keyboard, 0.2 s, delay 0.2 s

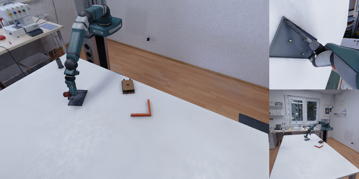R -442 742 638, -62 75 -22, 63 32 -70, 0, tips 35 64 103, 20 39 66, 6 39 65. Base. Camera 780, 1 71 70, 100 -2 0

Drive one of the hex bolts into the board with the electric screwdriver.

> f1 w1
